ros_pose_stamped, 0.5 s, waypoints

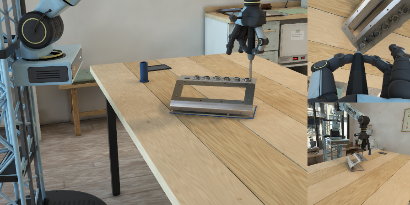R 838 -2 222, 0 -1 -100, -42 91 -1, 21, tips 0 -26 158, 30 94 176, 0 19 160, -30 95 176. Camera 409 -1680 579, 3 95 -31, 100 -4 -3
pose: {position: {x: 0.8384, y: -0.0019, z: 0.2215}, orientation: {x: 0.217, y: -0.976, z: 0.006, w: 0.003}}
gripper: {position: 0.0214}
thumb: {thumb_x: 0.0000, thumb_y: -0.0255, thumb_z: 0.1579}
index: {index_x: 0.0303, index_y: 0.0942, index_z: 0.1762}
middle: {middle_x: 0.0000, middle_y: 0.0191, middle_z: 0.1599}
ring: {ring_x: -0.0303, ring_y: 0.0951, ring_z: 0.1763}

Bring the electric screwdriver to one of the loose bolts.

pose: {position: {x: 0.8384, y: -0.0018, z: 0.2215}, orientation: {x: 0.217, y: -0.976, z: 0.004, w: 0.003}}
gripper: {position: 0.0075}
thumb: {thumb_x: 0.0000, thumb_y: -0.0132, thumb_z: 0.1522}
index: {index_x: 0.0303, index_y: 0.0943, index_z: 0.1761}
middle: {middle_x: 0.0000, middle_y: -0.0016, middle_z: 0.1480}
ring: {ring_x: -0.0303, ring_y: 0.0948, ring_z: 0.1765}
